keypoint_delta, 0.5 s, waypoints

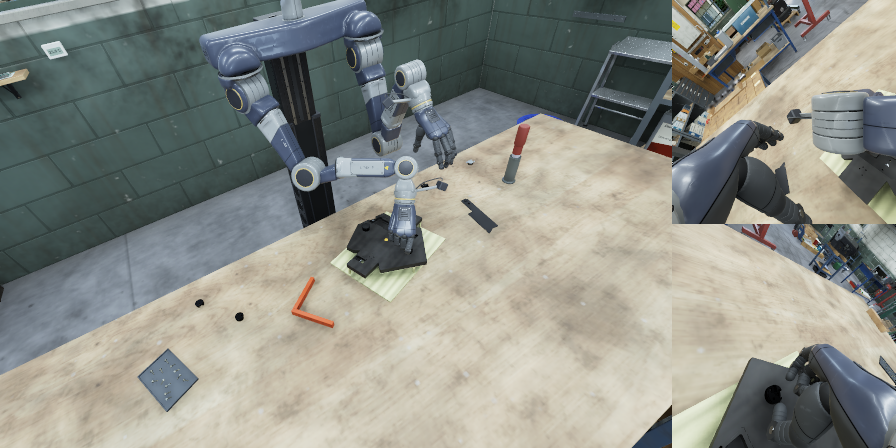R 129 750 673, 0 100 2, -21 2 -98, 19, tips 17 23 106, 17 71 108, 6 44 74, -10 40 66, -22 39 60. L 213 550 844, 0 100 0, -51 0 86, 96, tips 15 12 123, 21 -106 124, 4 -106 125, -13 -107 122, -28 -104 102. Base. Camera 829, -8 68 73, 99 12 0

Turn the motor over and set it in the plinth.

R440325508510502463521492471t500500500i500500500m500500500r500500500l500500500 L500500500500500500500500500
